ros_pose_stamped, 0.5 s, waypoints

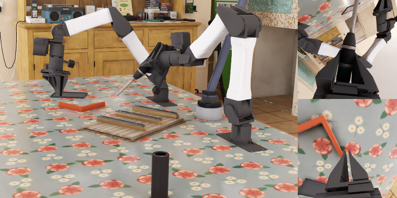R 496 -305 64, 14 18 -97, 93 32 19, 8. L 205 -147 173, 26 -96 -14, 75 11 65, 34. Camera 938 1542 473, -40 -89 -22, -92 40 2
right_pose: {position: {x: 0.4958, y: -0.3051, z: 0.0637}, orientation: {x: 0.570, y: 0.814, z: 0.114, w: 0.004}}
right_gripper: {position: 0.0080}
left_pose: {position: {x: 0.2052, y: -0.1470, z: 0.1733}, orientation: {x: 0.641, y: 0.401, z: -0.191, w: 0.626}}
left_gripper: {position: 0.0344}

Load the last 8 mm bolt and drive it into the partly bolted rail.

right_pose: {position: {x: 0.5002, y: -0.4115, z: 0.0556}, orientation: {x: 0.696, y: 0.715, z: 0.072, w: 0.009}}
right_gripper: {position: 0.0130}
left_pose: {position: {x: 0.1971, y: -0.1825, z: 0.1657}, orientation: {x: 0.643, y: 0.295, z: -0.170, w: 0.686}}
left_gripper: {position: 0.0241}
